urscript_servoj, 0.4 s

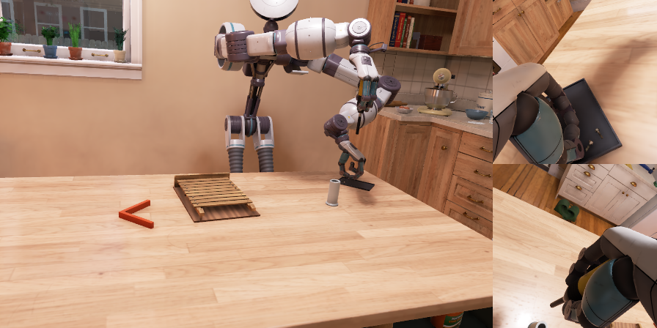R joints 112 11 -80 70 56 -91 70, 882 77 381, -11 1 -99, 96 -25 -11, 22, tips 22 38 153, 34 80 154, 10 81 154. L joints 83 55 -96 117 22 -80 122, 633 241 17, 11 -13 -99, -75 -66 0, 0, tips 24 -49 133, 28 -66 135, 8 -56 79. Torso joints 489. Base. Camera 2050 -702 539, -91 30 -29, 29 96 8
servoj([1.9516, 0.1968, -1.3891, 1.2292, 0.9849, -1.5894, 1.2292]) # right
rq_move(208) # right
set_thumb([0.022, 0.038, 0.153]) # right
set_index([0.034, 0.080, 0.154]) # right
set_middle([0.010, 0.081, 0.154]) # right
servoj([1.4449, 0.9522, -1.6763, 2.0389, 0.3802, -1.3957, 2.1307]) # left
rq_move(255) # left
set_thumb([0.024, -0.049, 0.133]) # left
set_index([0.028, -0.066, 0.135]) # left
set_middle([0.008, -0.056, 0.079]) # left
set_torso([0.489])
set_base([0.000, 0.000, 0.0000])

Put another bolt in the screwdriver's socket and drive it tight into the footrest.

servoj([1.9535, 0.1972, -1.3881, 1.2298, 0.9853, -1.5905, 1.2289]) # right
rq_move(240) # right
set_thumb([0.024, 0.060, 0.146]) # right
set_index([0.032, 0.069, 0.150]) # right
set_middle([0.008, 0.069, 0.150]) # right
servoj([1.5087, 0.9435, -1.7118, 2.0734, 0.3226, -1.4280, 1.9938]) # left
set_thumb([0.025, -0.053, 0.131]) # left
set_index([0.029, -0.063, 0.134]) # left
